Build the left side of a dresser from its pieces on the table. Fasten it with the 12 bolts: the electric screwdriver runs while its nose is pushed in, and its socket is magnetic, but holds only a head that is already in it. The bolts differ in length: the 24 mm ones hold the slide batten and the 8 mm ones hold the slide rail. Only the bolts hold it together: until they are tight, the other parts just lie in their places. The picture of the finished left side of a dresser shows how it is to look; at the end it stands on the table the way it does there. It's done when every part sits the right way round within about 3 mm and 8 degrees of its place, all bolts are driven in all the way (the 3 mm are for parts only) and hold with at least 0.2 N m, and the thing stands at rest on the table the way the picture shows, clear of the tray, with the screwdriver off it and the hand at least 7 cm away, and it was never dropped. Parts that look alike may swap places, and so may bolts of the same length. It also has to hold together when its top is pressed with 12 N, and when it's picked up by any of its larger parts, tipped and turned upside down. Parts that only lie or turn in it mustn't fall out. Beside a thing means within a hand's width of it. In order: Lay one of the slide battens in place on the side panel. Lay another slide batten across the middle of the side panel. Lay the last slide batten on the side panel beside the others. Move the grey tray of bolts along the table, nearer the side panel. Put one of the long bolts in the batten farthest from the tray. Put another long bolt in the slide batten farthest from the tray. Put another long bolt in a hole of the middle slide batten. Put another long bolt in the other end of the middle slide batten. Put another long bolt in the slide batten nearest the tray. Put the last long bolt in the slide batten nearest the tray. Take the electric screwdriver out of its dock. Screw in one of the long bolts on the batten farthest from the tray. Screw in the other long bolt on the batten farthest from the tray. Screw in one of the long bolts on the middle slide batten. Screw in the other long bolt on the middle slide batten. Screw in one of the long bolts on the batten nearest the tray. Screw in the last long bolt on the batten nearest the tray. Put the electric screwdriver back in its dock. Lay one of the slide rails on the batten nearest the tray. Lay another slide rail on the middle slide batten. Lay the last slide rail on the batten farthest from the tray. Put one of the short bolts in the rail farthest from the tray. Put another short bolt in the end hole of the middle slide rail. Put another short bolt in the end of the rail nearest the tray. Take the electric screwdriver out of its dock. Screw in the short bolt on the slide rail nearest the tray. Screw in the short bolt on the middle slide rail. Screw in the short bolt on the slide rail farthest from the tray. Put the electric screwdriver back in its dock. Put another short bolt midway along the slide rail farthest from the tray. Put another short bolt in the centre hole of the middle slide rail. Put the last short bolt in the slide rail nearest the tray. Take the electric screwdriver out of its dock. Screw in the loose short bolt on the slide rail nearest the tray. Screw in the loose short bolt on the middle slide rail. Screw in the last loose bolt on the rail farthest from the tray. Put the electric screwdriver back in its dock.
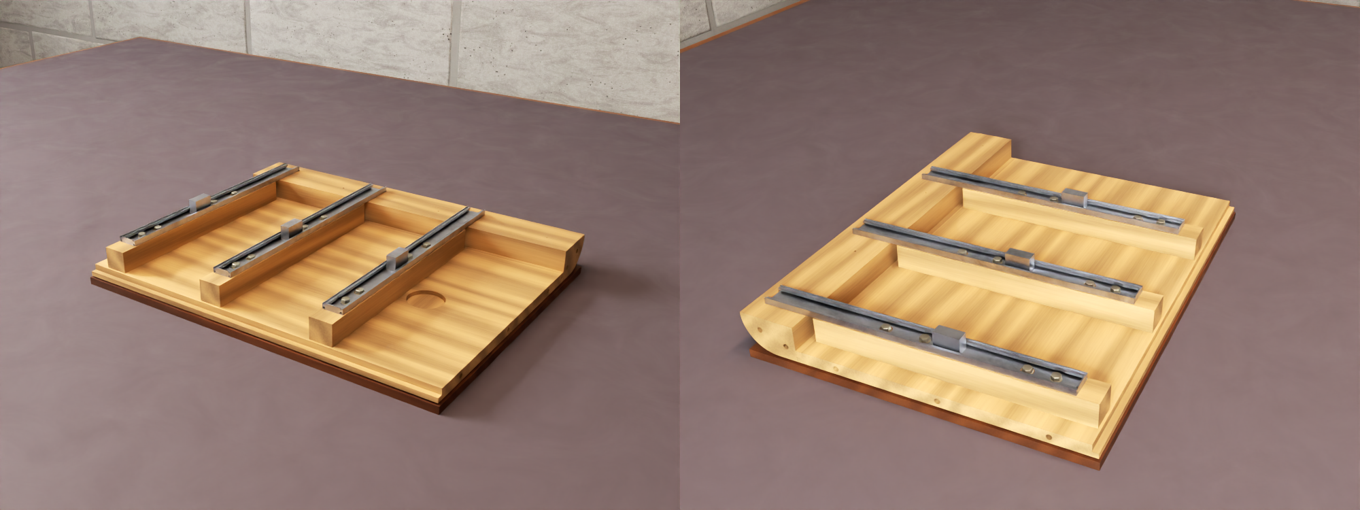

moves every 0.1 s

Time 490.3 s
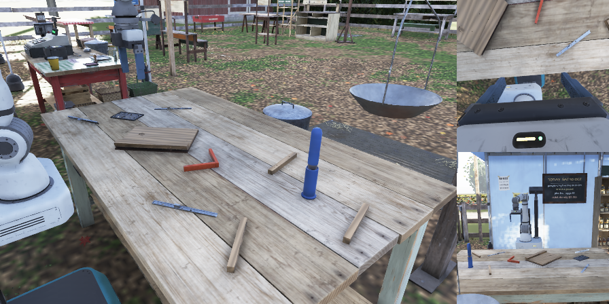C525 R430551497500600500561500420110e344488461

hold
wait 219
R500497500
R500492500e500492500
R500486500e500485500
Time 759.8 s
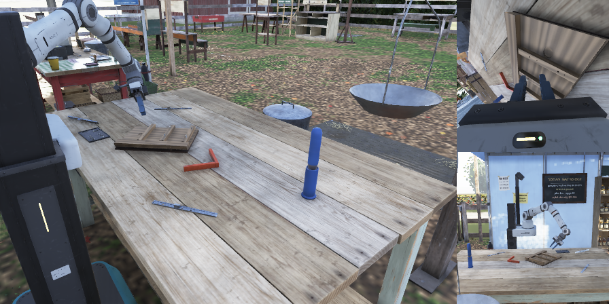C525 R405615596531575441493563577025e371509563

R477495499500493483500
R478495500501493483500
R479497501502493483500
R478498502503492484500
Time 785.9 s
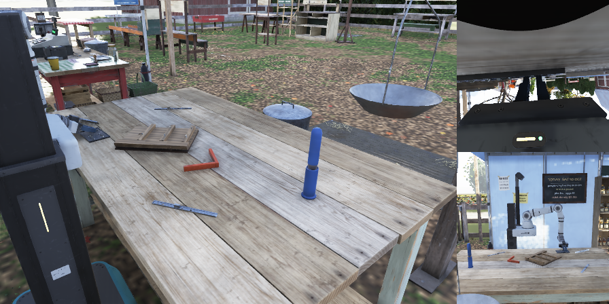C525 R343640607563546563429501570012e309520563

hold
hold
hold
hold
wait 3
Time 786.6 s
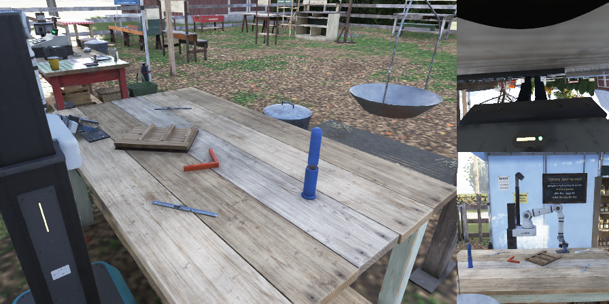C525 R342640607563546563429501570006e309520563

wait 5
R501500499
R501498499
R502493499500501500500
R503488499500502499500
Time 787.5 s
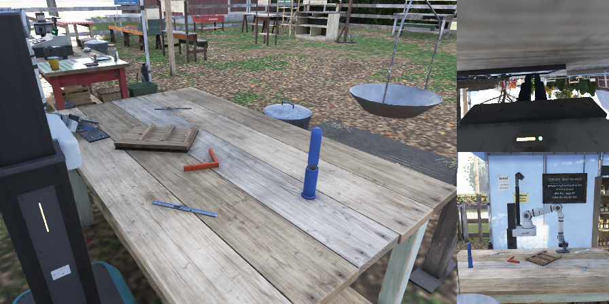C525 R343638607563547562430501571006e309518562

R506486499498504498500
R511486499496507496500
R516487499494510494500
R520489498492513494500
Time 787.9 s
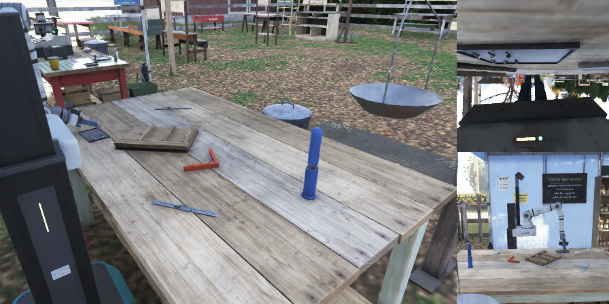C525 R349632606573546550439511578006e311514562

R522490497491514494500
R521490496490514495500
R520490496489514496500
R520491496489515498500
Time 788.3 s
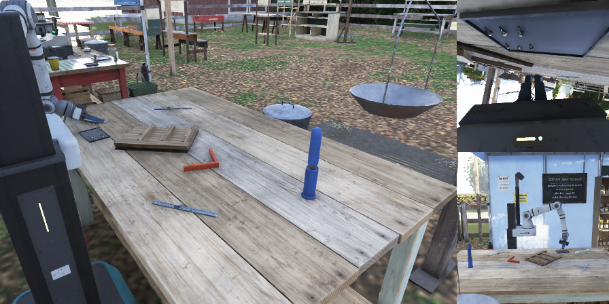C525 R358628605584547526458527586006e316512563

R520492495489515499500
R520492495489514501500
R519493495489513503500
R519493495489513504500
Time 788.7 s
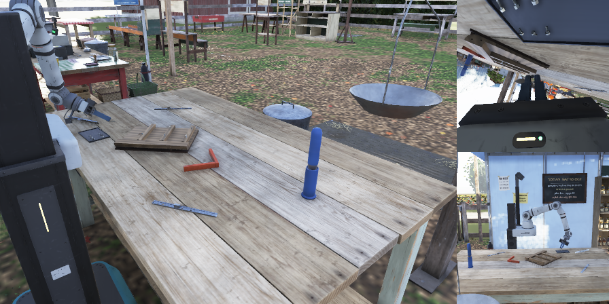C525 R366625602586551500475541588006e323510564

R518494496488513505500
R518494497489513506500
R519495497490513508500
R519495498490512509500
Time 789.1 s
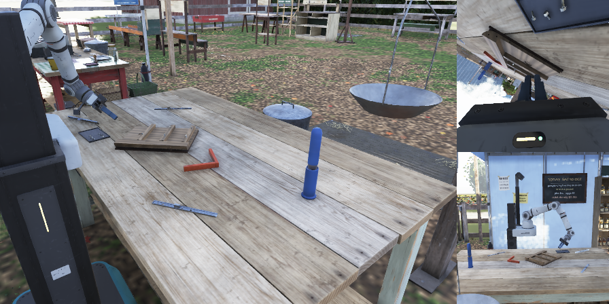C525 R374622601578558475487554583006e333510566

R518496498491511511500
R517497497492511512500
R517497497493511513500
R517498497494510513500
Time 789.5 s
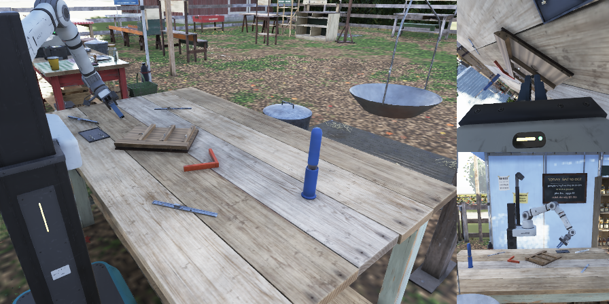C525 R382621600560566456490561578006e344510567

R516498498495509514500
R516499498497509515500
R516500499498509516500
R516500499499508517500
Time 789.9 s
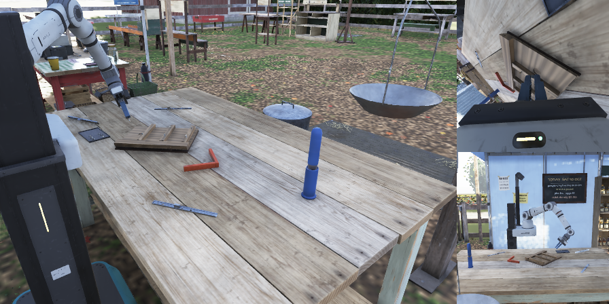C525 R389621599537575446486562577006e356510566

R516500500501507517500
R516499500503506517500
R516500501504505517500
R516501501505505516500
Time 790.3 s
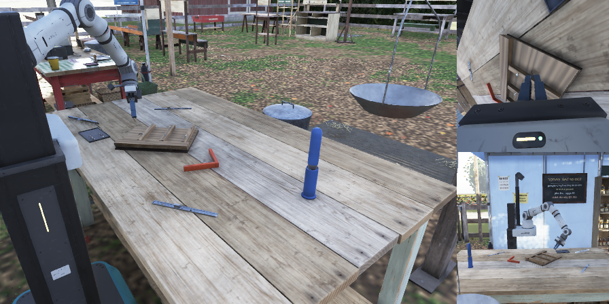C525 R395621599512584447477554581006e369510564

R516502501506505516500
R515501502508504516500
R515501502509504515500
R515502503510504514500
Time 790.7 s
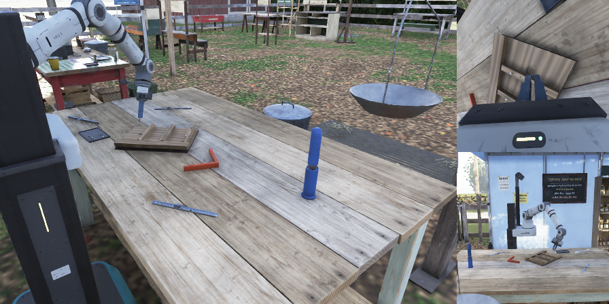C525 R402622600489590458472538588006e380509560

R516503503512503513500
R516503503513502513500
R516503502513502512500
R515504503514502510500
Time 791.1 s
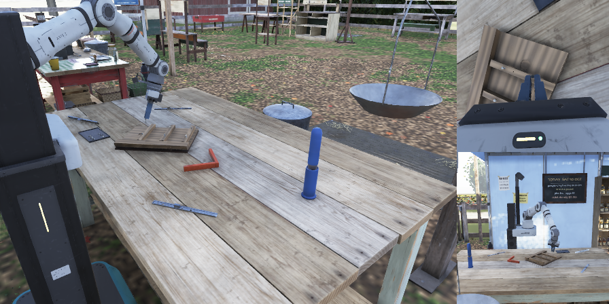C525 R409623602470592476470515594006e390509555

R513505503512502508500
R510505502510501506500
R506506501507500504500
R503505501
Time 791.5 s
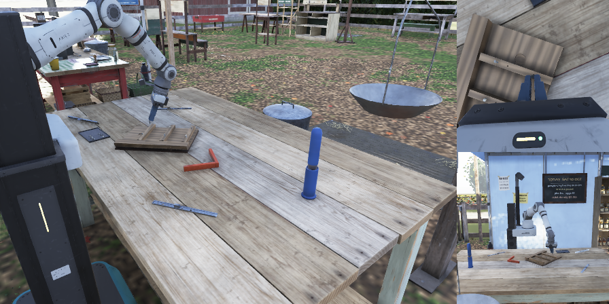C525 R412626602463592488470500595006e396509551

R501503501
hold
hold
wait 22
R500501500
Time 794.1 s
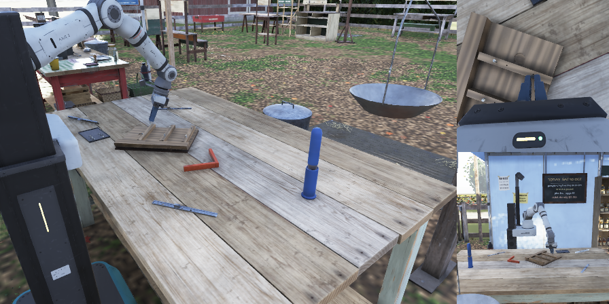C525 R413626603463592488470500595006e397510551

R500502500501501501500
R499503499502500501500
R499504499502500500500
R499504500502500500500
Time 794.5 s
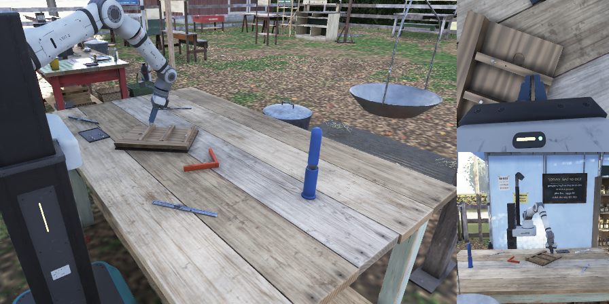C525 R412627602462592490471498596006e397510551

R499505500
R500505499
R500505499
R500505500
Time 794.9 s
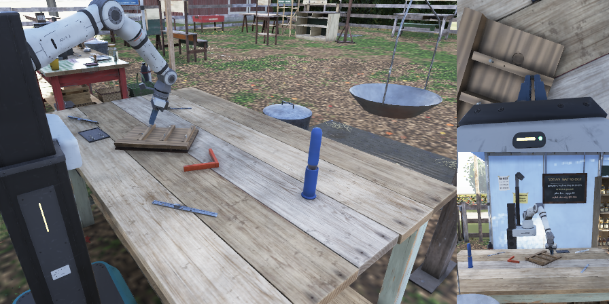C525 R412630602462592491470497595006e398511551

R500506500
R500506500
R500505500
R500504500
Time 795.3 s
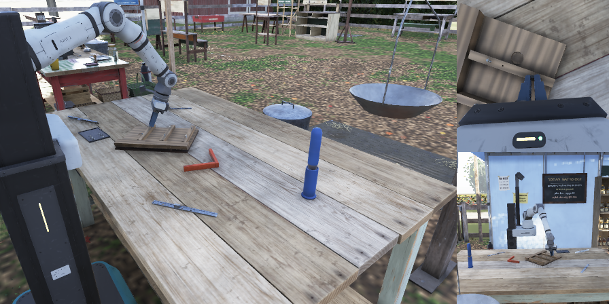C525 R412632602462592491470497595006e398513552

R500503500
R500502500
hold
hold
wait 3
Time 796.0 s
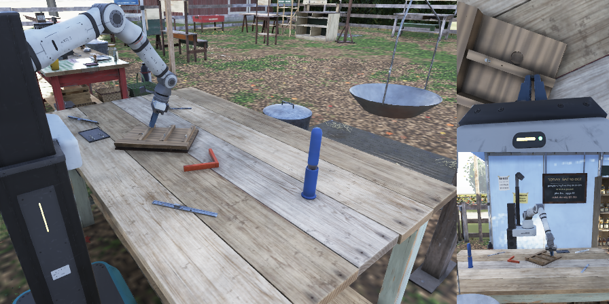C525 R412633602462592491470497595006e398514552

R500500500500500500514
R500500500500500500507
hold
hold
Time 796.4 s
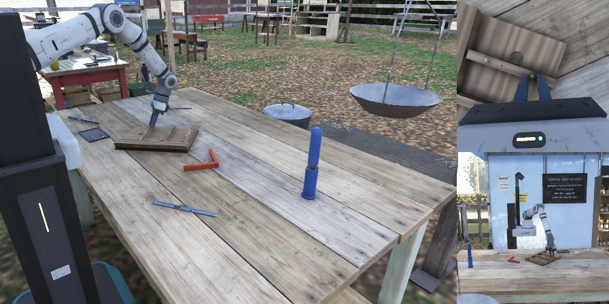C525 R412633602462592491470497595017e398514552

hold
hold
hold
hold
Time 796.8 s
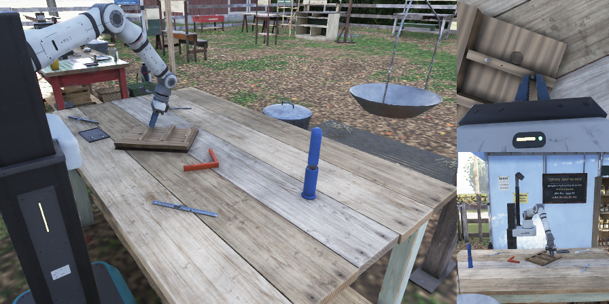C525 R412633602462592491470497595013e398514552

hold
hold
hold
hold
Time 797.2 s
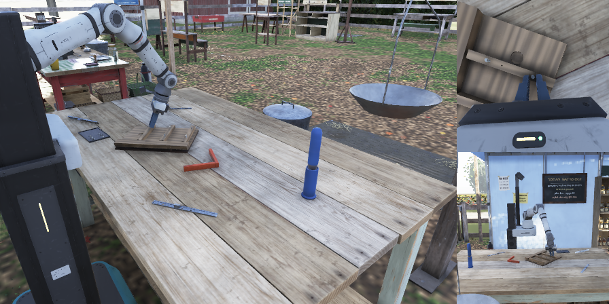C525 R412633602462592491470497595013e398514552

hold
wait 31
R500499500
R500497500
R501493499
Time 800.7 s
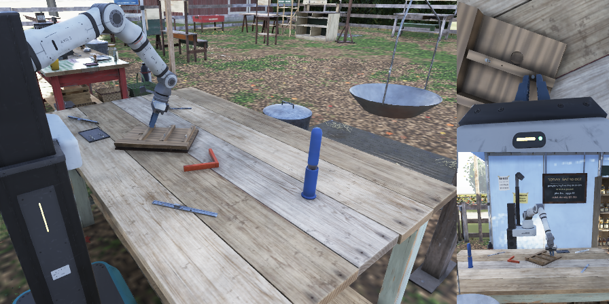C525 R412633602462592491470497595013e398513552

R503487498500501500500
R509482495500502499540
R516477490500503498540
R523472485500504498540
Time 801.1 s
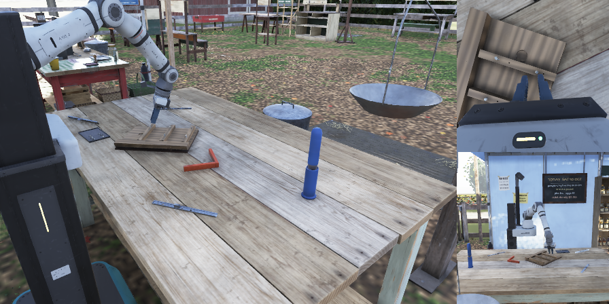C525 R416625600463593492473497596023e399507549

R530469481500505497532
R535469478499506496500
R536470475499507496500
R536471474499506497500
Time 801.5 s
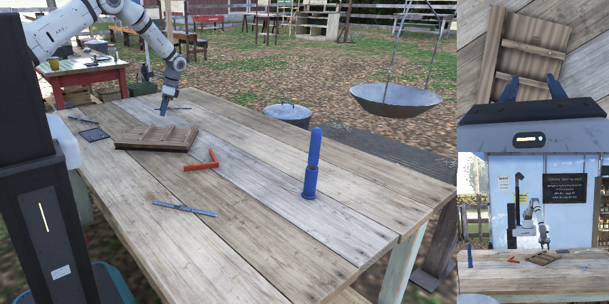C525 R430612591467594495482499598055e403497540

R536472475499506497500
R536474476499507496500
R536475476499507496500
R537474476499506496500
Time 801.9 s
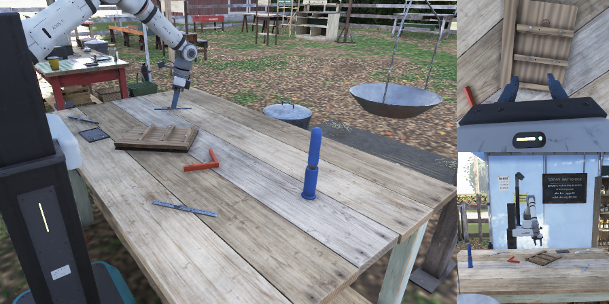C525 R446601580472596497492500600055e407490530

R539473476499506496500
R539473476499507496500
R540475475499507495500
R540477475499507495500
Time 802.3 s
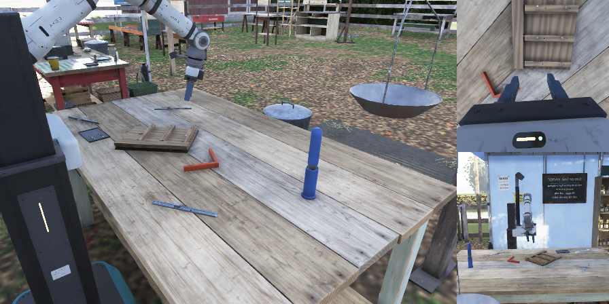C525 R463589569478598499502502600055e411486521

R540479474499507496500
R541481474500508496500
R542483472500508495500
R542485471499507495500
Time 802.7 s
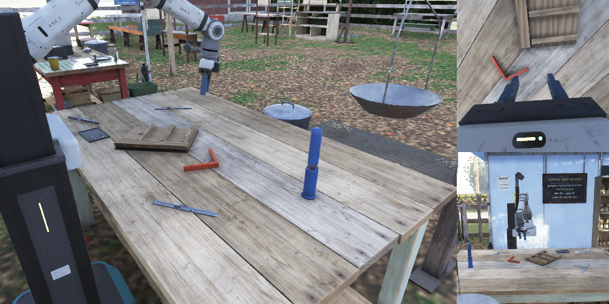C525 R478581559483599501512502599055e416486514

R542487472499507496500
R543488472499508496500
R543488471499508495500
R542489471499508495500
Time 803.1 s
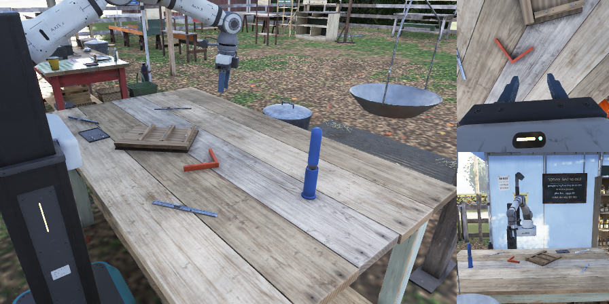C525 R497576547489599501524502597055e423491508

R542490471499508495500
R541492472499507495500
R536493476500506496500
R528495483500505497500
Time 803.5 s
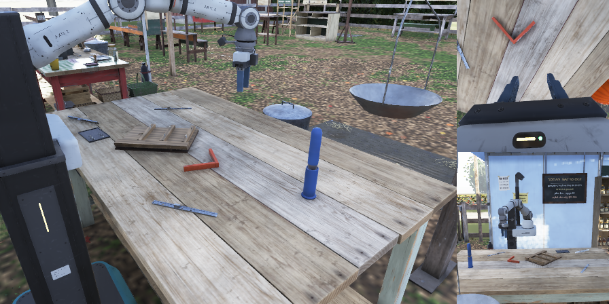C525 R516571533497600501536501593055e431501502

R519498489499503497500
R511500494499502498500
hold
hold
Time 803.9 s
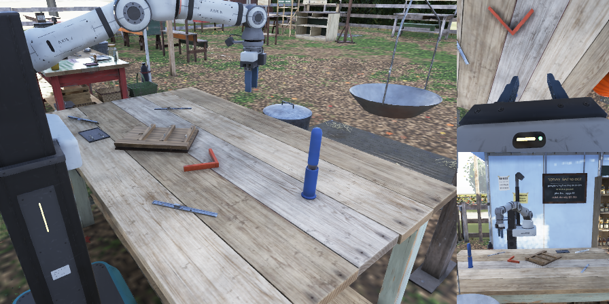C525 R522571530499600500539500592055e434507501

hold
hold
R500499500
hold
B496500500
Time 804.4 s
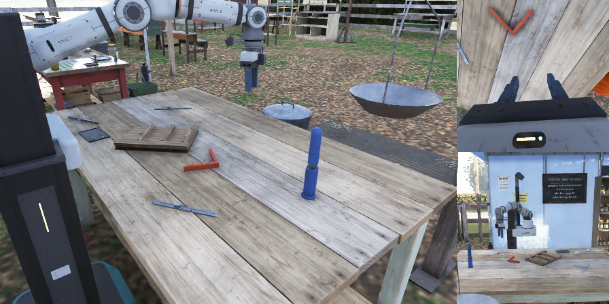C525 R522571530499600500539500592055e434507501

B490500500
B484500500
B478500500
B473500500
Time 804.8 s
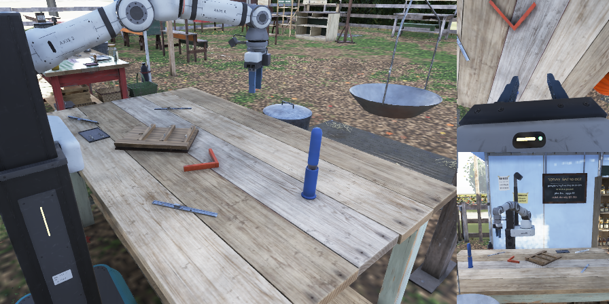C525 R526570525500600500539500592055e438507496

B467500500
B462500501
B459500501
R500500501 B456500501
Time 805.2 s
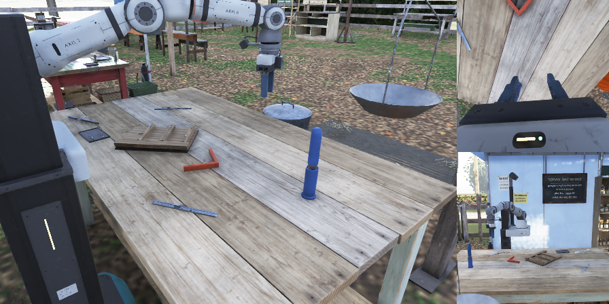C525 R535571512500600500539500592055e447507483

B453500501
B452500501
B452500501
B452500501
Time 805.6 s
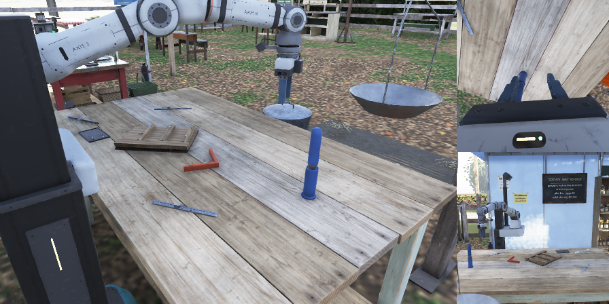C525 R547571496499600500539500592055e459507467

R499500501 B453500502
B456500502
B460500502
B463500502
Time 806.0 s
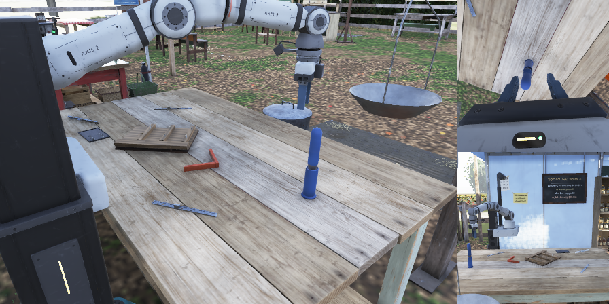C525 R558571480499600500539500592055e470507451

B468500502
B474499502
R499499502 B479499502
R499499502 B485499501
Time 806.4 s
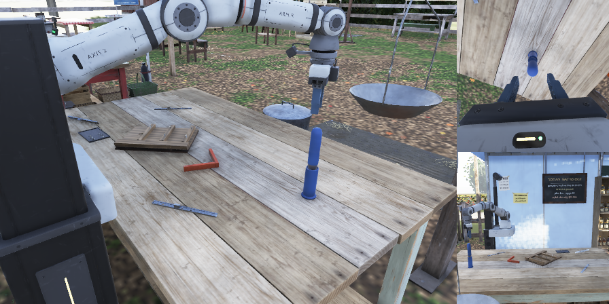C525 R565571471499600500538500592055e477507442

R501500500 B492499500
R501500499
hold
hold
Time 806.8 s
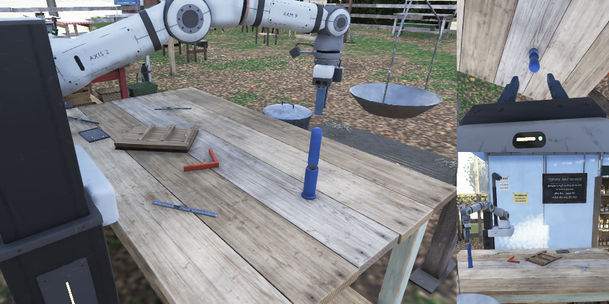C525 R566570470500600500538500592055e479508440

hold
hold
hold
hold
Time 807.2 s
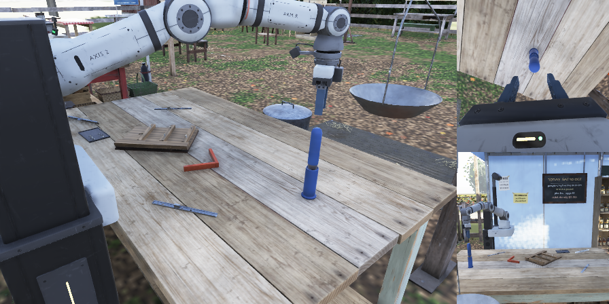C525 R566571470499600500538500592055e479508440

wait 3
B500500500
hold
hold
R500501500
R500504501
R500509501
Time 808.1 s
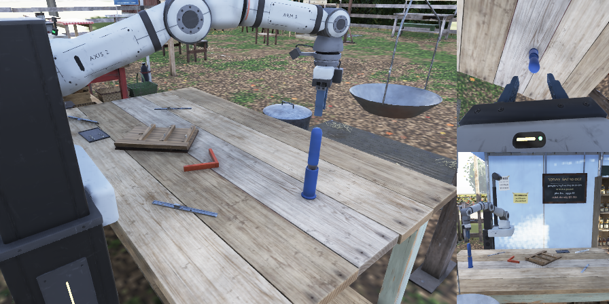C525 R566572470500600500538500592055e479508440

R500515502
R500520502
R500523502
R500526502
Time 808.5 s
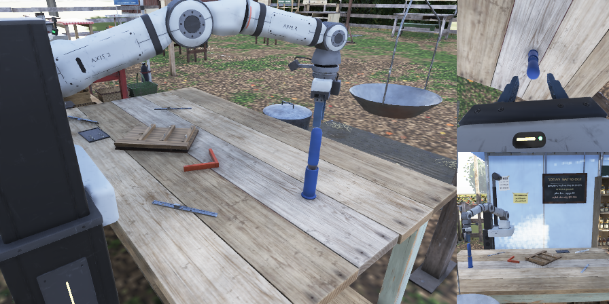C525 R566581471499600500538500592055e479510441

R500529502
R500532501
R500533501
R500529500
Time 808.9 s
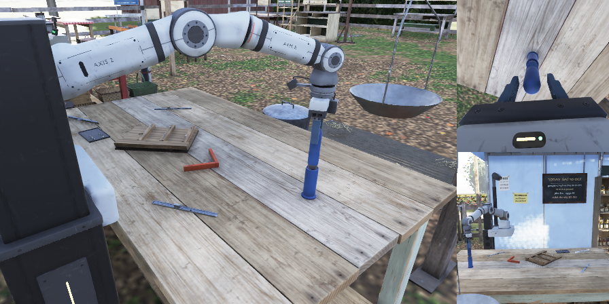C525 R566595471499600500538500592055e481515442

R500523500
R500515500
R500510500
R500505500
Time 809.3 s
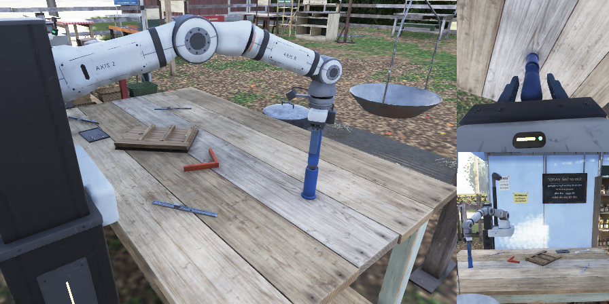C525 R566601471499600500538500592055e482519442

hold
R500499500500500500460
R500499500500500500460
R500500500500500500460
R500500500500500500460
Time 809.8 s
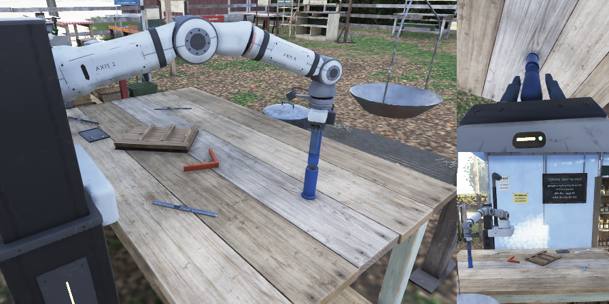C525 R566601471499600500538500592048e482519442

R500500500500500500460
R500500500500500500465
hold
hold
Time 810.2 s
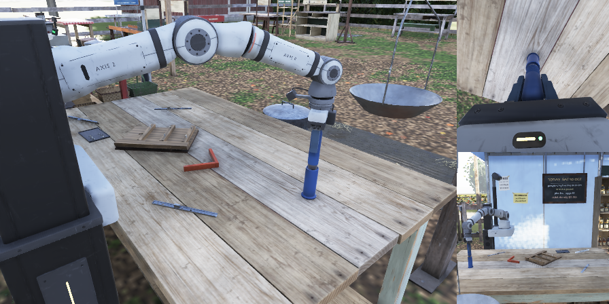C525 R566601471499600500538501592032e482519442

hold
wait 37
R500499501
R500496501
R500491501
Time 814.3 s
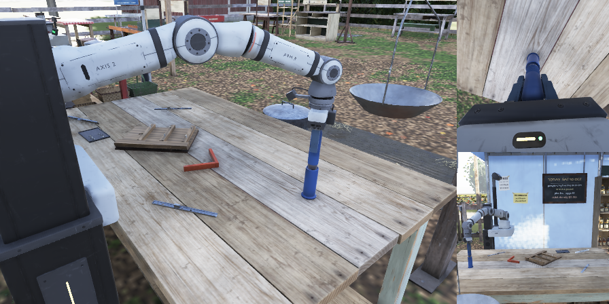C525 R566601471499600499538501592032e482519442

R500479501
R500469500
R500461500
R499456500
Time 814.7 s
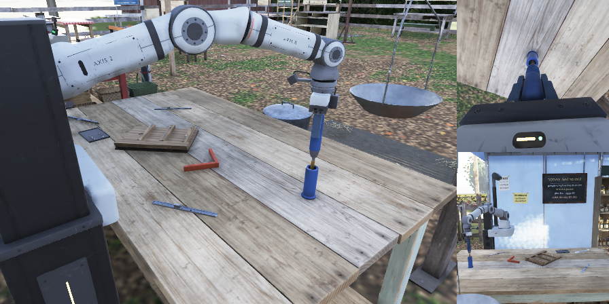C525 R566587471499600500538500592032e480514442

R497456502
R494459505
R486467512
R477473519
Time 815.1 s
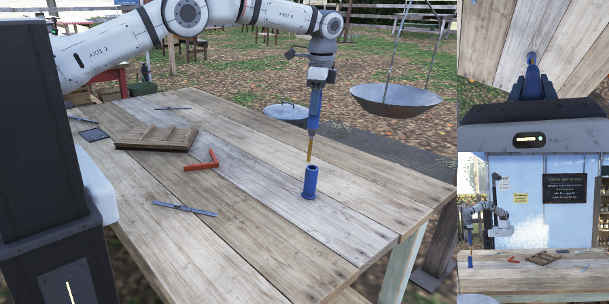C525 R562571475499600500538500592032e477505442

R468480527
R463485531
R461489534
R460491534
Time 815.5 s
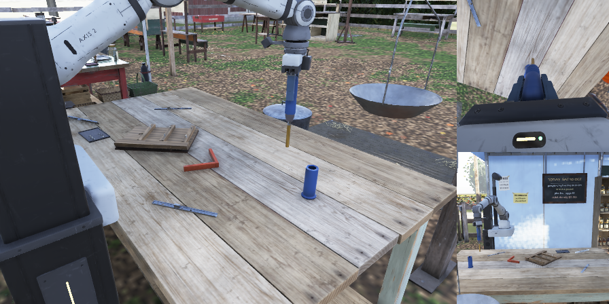C525 R547566488500600500538500592032e466490447

R459492534
R460493534
R460495534
R460497534
